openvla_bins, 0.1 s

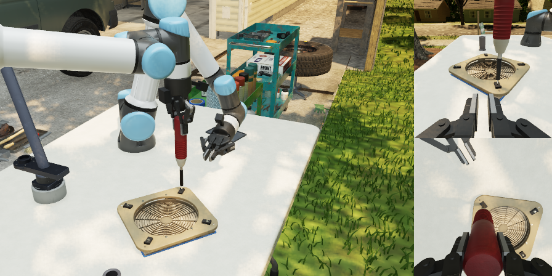R -77 -39 1154, 2 89 46, 58 37 -73, 35. L 10 55 1326, -38 57 -73, -92 -18 35, 12. Camera 732, 1 -90 -44

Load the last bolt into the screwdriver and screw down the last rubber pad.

128 129 128 128 128 128 77 128 128 128 128 128 128 36
